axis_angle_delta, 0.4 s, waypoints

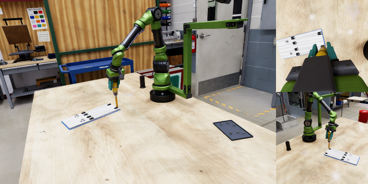R 321 -24 143, 9 -42 -90, -98 -19 -1, 33. Camera 621 1013 473, -38 -86 -33, -90 43 -8

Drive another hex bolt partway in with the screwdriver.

position: -0.1 -0.1 -0.5; rotation: 0.46 -0.89 0.00 0.2; gripper: 0.0
